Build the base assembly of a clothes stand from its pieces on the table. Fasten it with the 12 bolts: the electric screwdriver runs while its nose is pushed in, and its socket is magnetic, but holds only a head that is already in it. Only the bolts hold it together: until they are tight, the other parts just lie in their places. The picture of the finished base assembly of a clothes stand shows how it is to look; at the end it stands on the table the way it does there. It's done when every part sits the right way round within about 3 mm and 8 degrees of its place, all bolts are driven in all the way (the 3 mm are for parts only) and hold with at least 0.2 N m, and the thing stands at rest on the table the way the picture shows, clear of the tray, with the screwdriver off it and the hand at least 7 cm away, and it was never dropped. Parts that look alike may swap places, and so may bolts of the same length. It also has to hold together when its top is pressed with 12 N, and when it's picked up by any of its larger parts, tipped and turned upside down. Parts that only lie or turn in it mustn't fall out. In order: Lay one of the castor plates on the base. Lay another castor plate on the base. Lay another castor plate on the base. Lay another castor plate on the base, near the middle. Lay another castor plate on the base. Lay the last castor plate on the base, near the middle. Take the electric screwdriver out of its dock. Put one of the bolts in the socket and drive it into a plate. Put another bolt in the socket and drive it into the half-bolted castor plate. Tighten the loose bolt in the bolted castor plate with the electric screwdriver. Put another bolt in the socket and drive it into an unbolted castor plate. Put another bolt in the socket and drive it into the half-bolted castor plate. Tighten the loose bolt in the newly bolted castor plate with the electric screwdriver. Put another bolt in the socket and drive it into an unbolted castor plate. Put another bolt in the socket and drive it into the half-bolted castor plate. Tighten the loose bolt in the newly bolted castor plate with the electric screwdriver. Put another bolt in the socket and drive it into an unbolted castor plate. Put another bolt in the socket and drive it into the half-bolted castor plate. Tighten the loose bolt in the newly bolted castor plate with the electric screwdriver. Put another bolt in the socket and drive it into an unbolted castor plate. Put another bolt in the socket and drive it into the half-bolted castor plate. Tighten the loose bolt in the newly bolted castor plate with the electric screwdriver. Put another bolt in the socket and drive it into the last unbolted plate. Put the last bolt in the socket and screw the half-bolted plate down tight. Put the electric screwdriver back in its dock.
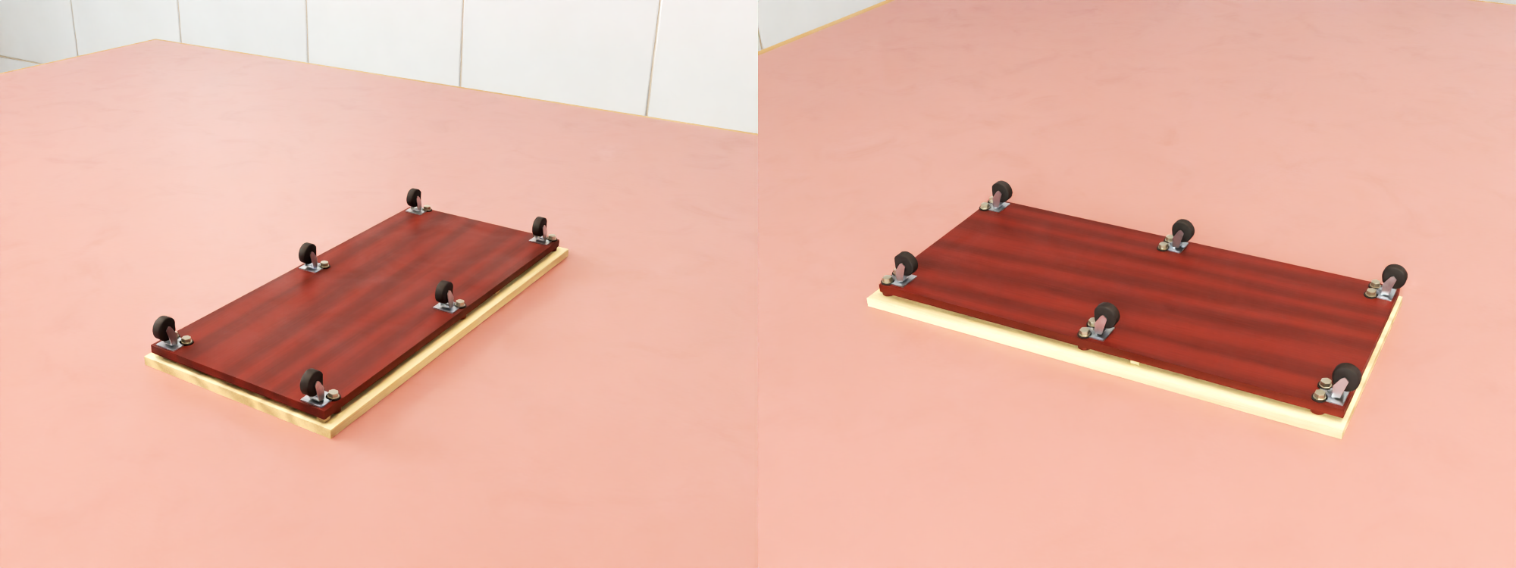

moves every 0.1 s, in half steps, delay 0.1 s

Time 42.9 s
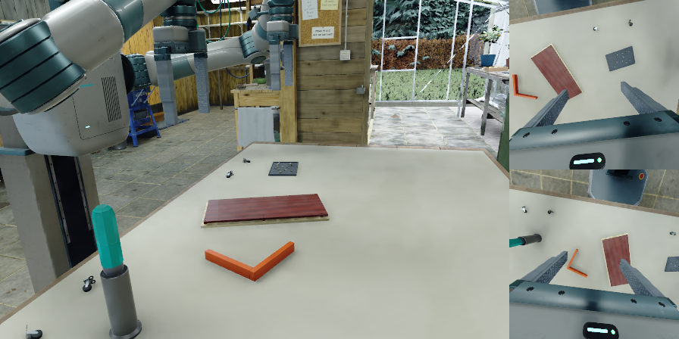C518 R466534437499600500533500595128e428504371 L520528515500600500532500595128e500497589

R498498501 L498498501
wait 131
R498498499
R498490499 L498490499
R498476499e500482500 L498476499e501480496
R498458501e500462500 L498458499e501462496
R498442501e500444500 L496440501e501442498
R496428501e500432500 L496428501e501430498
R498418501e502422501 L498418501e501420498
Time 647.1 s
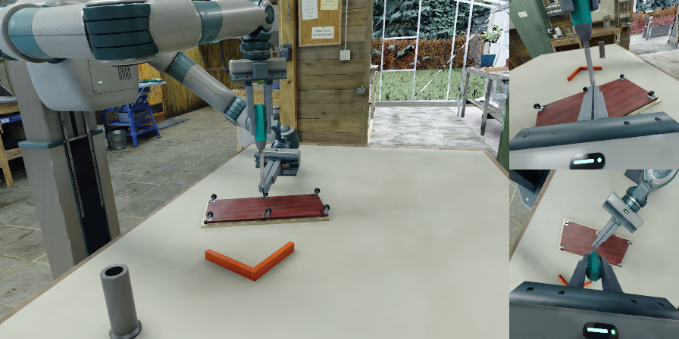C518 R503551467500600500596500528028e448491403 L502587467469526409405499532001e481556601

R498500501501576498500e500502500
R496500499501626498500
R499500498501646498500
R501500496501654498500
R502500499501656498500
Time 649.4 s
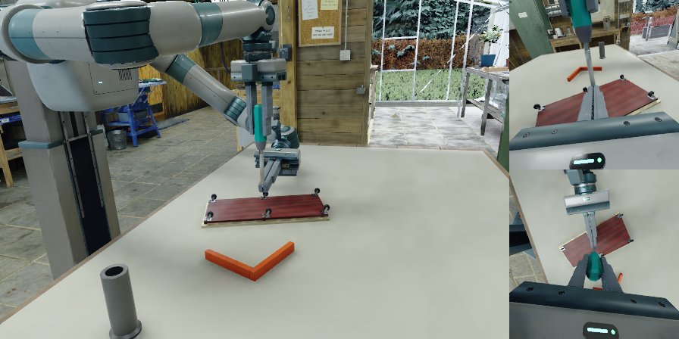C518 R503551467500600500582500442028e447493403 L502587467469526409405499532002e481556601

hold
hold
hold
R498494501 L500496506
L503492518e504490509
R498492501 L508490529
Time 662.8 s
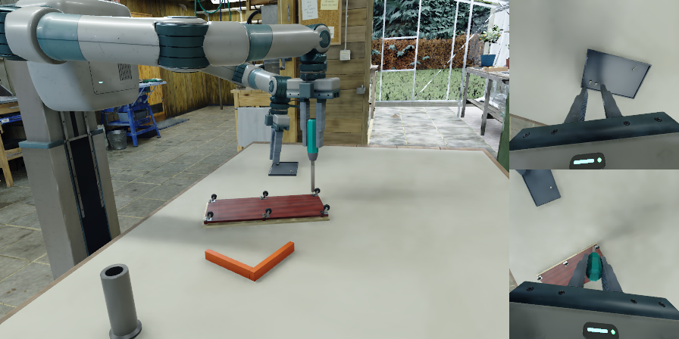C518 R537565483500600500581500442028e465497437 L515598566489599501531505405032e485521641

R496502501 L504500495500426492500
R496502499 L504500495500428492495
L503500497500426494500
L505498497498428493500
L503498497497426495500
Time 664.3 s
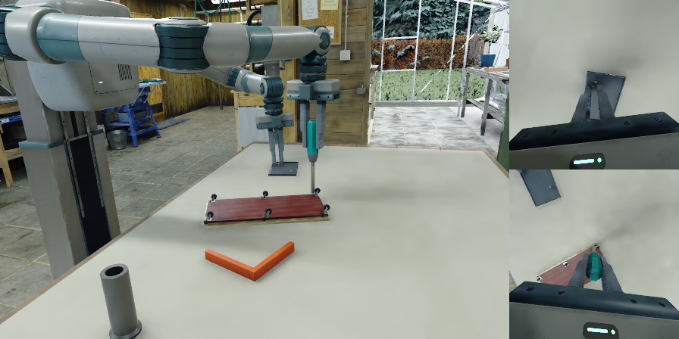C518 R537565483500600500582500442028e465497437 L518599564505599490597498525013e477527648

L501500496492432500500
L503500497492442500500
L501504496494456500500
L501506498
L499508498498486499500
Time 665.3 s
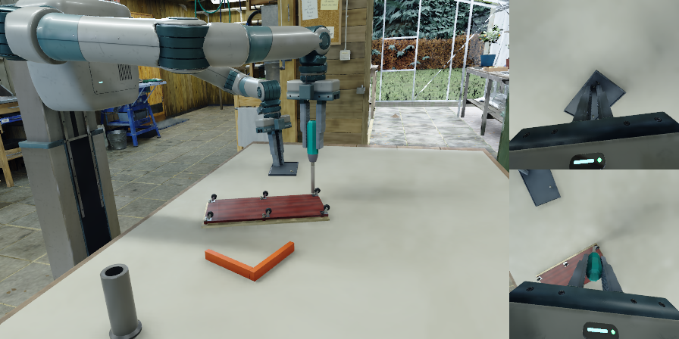C518 R537565483500600500582500442028e465497437 L518602564509599487580500560013e475530648

L498504499500500500496
hold
L498504499500502500497
hold
hold
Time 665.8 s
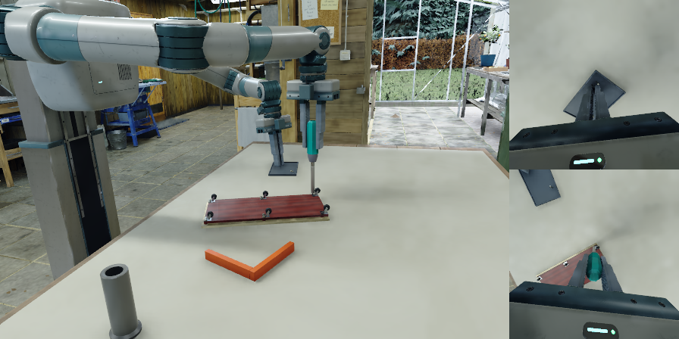C518 R537565483500600500582500442028e465497437 L519602564509599487580500560006e475530648

L498504499500500500500
hold
L498504499500500500507
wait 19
L498502499
R496496499 L499494498
R496494499 L504488495
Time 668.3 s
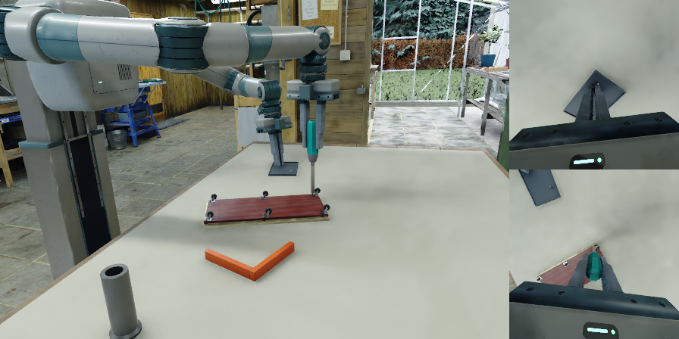C518 R537565483500600500582500442028e465497437 L519602564509599487580500560006e475530648

L518484487
R496496499 L529484479
R497500497 L532492476
R497502497 L527500479e521502471
R496502499 L518506487
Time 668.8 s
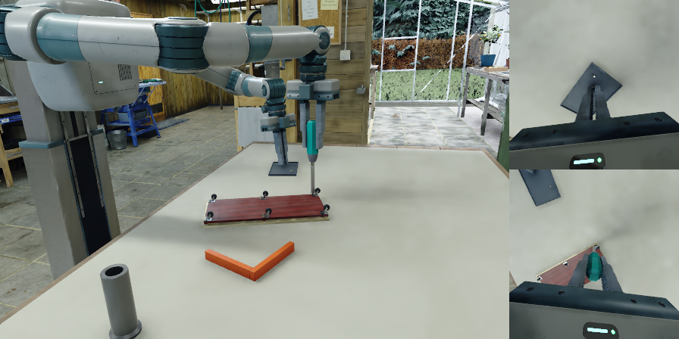C518 R537565483500600500582500442028e465497437 L523600561509599487580501560006e477530645

R494502500 L507508492
L501512496
R494502498 L499510498
R495502496
R499502496
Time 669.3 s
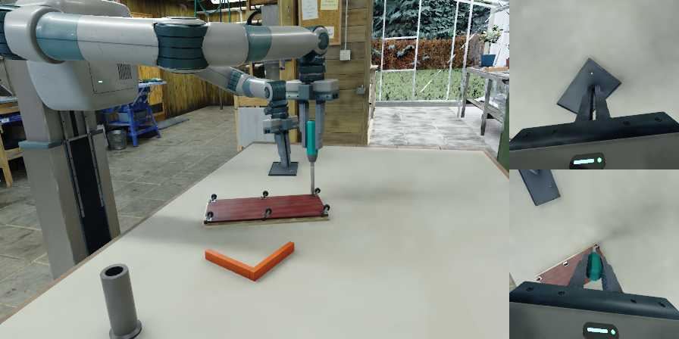C518 R537565483501600500582499442028e465497436 L525602560509599487580500560006e479531643

R500502500
R501500502
R496500505
R495500503
R492500498
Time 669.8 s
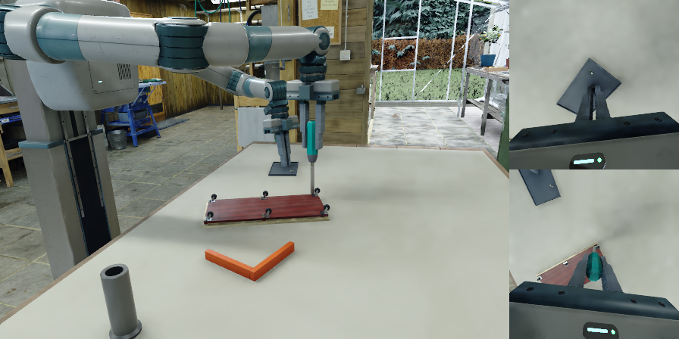C518 R537566483500600499581499442028e465497437 L525602560509599488580500560006e479531643

R493500494
R497500495
R501500496
R500500500
R499498502
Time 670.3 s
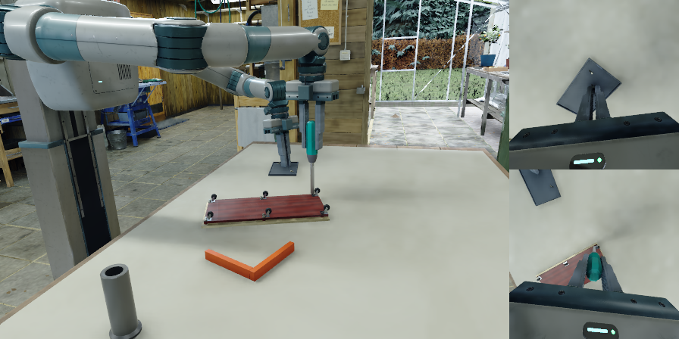C518 R537566483500600500581500442028e465497436 L525602560509599488580500560006e479531643

hold
hold
hold
hold
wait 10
L497504497500500500515
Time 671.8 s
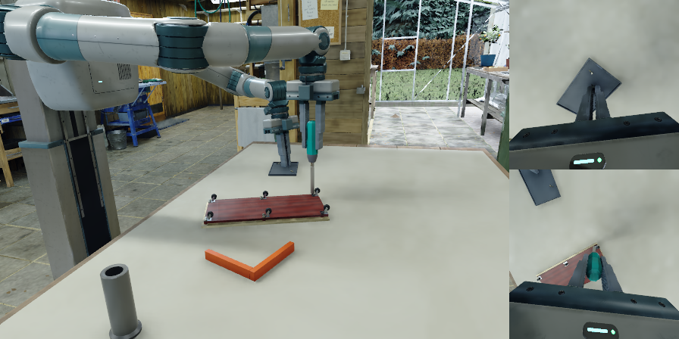C518 R537566483500600499582499442028e465497437 L525602560509599488580500560006e479531643

L497504497500500500506
hold
L496498499
L499490498
L498484499501508498500
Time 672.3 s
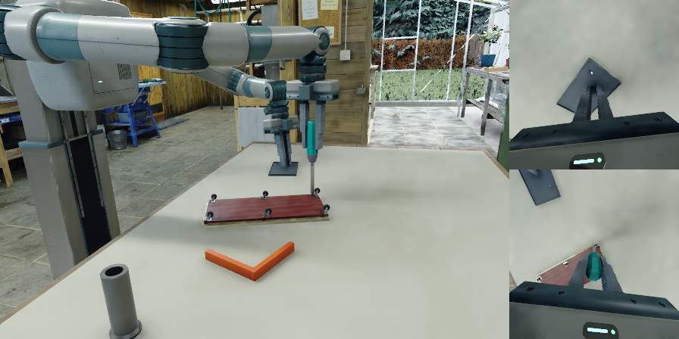C518 R537566483500600499582500442028e465497437 L525602560509599488580500560012e479531643

L498478499501518498503
L495478503505540497500
L493482504507562496504
L491484504510586495500
L490484505512604495504
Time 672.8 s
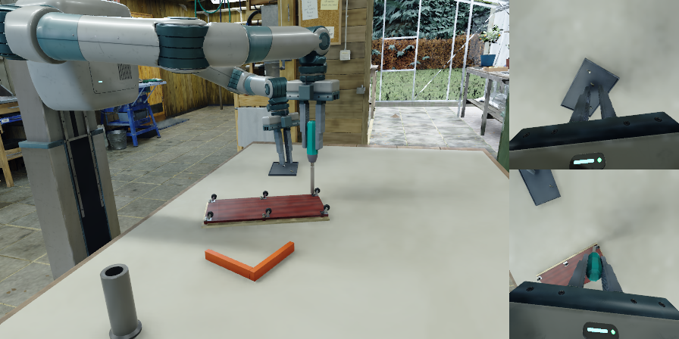C518 R537566483500600500582500442028e465497437 L524598560508599488592498540019e480528643

L491480504512614495500
L488480505511620497503
L488480505511622497500
L488482505511622499504
L488484505511624499500
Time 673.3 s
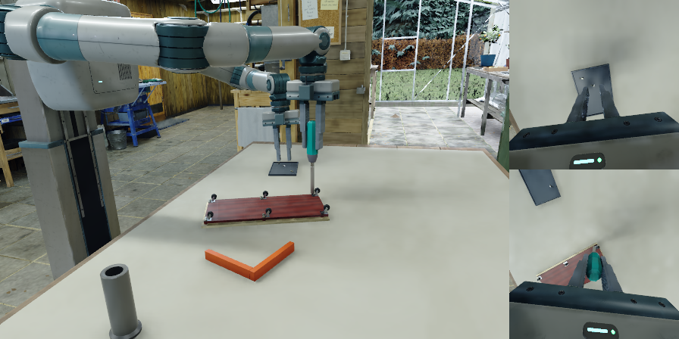C518 R537566483500600500582500442028e465497437 L523595561502600492593495464031e483523642

L488484505508624500504
L488484505508624502500
L488482507505622504504
L488480505505622504500
L488480507503622505503
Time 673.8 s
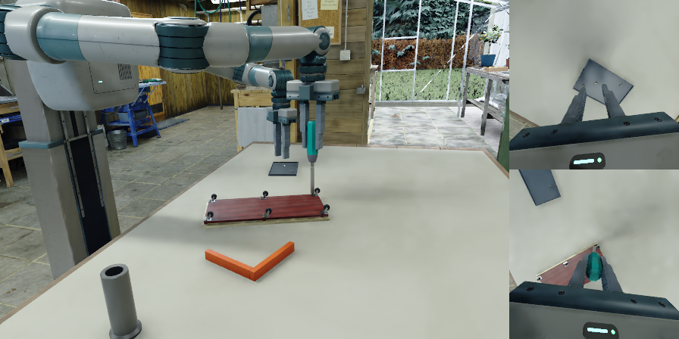C518 R537566483500600499582500442028e465497437 L521592562497600498536499407038e487518641

L488480505503616505500e518476489
L490486505502606507500
L493504502501578504500
L496524501501548502500
L498534501
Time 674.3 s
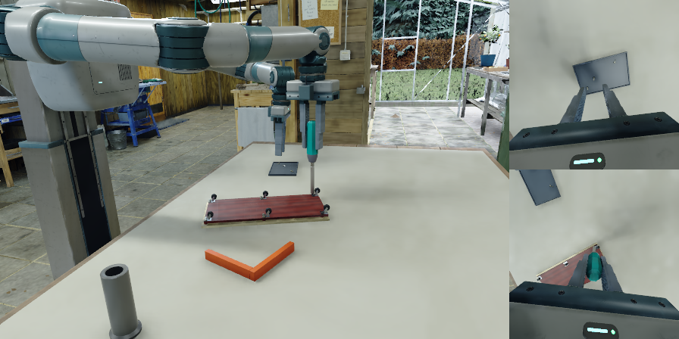C518 R537566483500600499582500442028e465497437 L519591563494600502467500406041e489516639

L498532501500510500500
L498526501
L496522499
L496516499
L496508499
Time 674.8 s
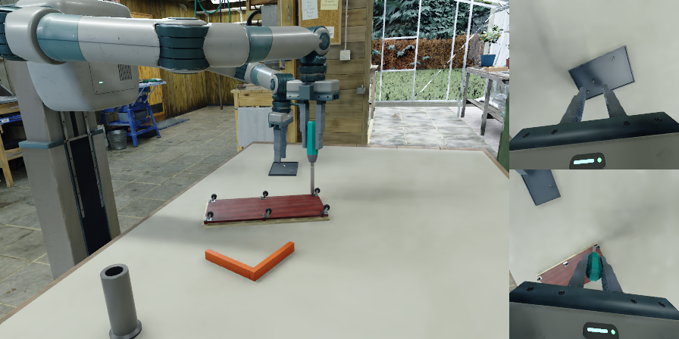C518 R537566483500600499582500442028e465497437 L519596563493600503460500408041e488518638

hold
hold
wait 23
L500500500500500500472
L502506499
L503512497500500500467
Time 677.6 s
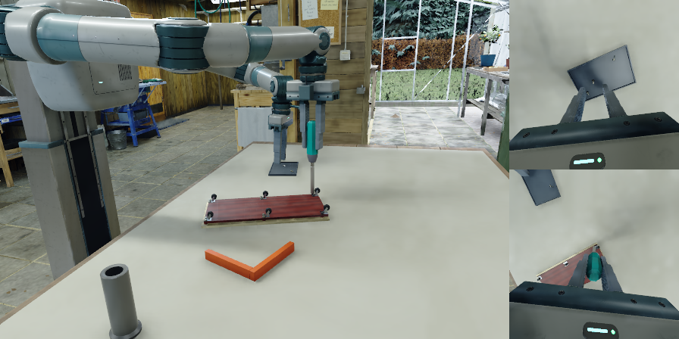C518 R537566483500600499582500442028e465497437 L519598563493600503460500408027e488518638

L503514497
L501514498
L501512498
L498510499
L499508498
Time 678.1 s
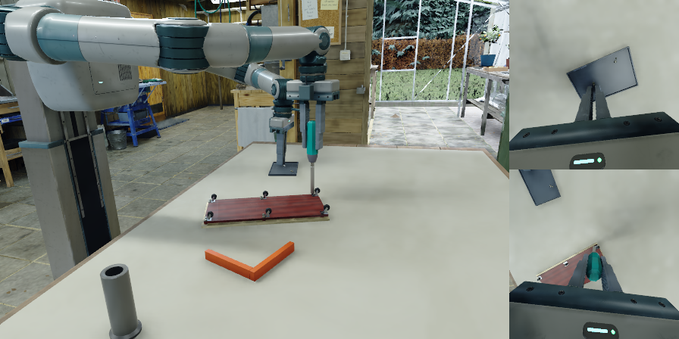C518 R537566483500600500582500442028e465497437 L520601563493600503460500408007e488520637

L497508497
L497506497
L497504497
L497506497
L497508497500500500503
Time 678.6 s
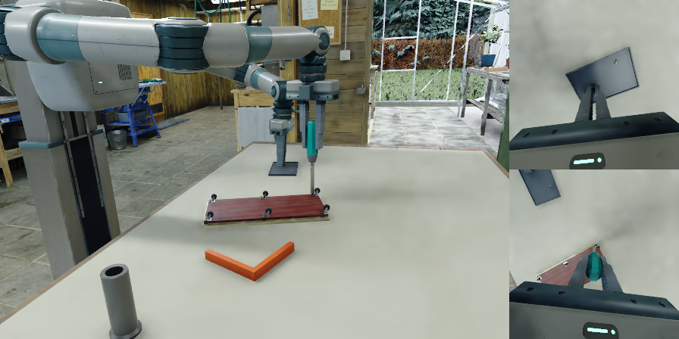C518 R537566483500600499582499442028e465497437 L520602563494600503460500408007e488520637

L497508497500500500503
L496508499500500500497
hold
L496508499
hold
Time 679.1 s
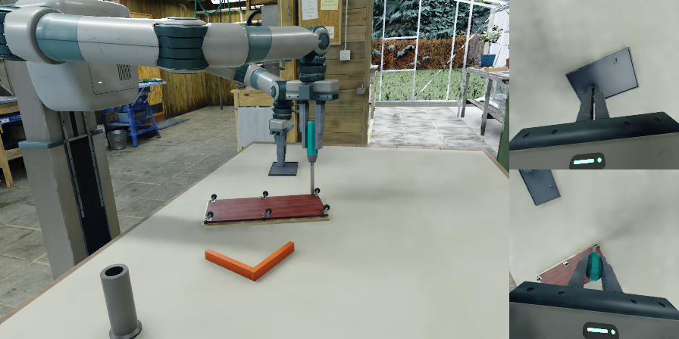C518 R537566483500600499582499442028e465497437 L520602563494600503461500408004e488520637

hold
hold
L496508499499500502495
hold
hold
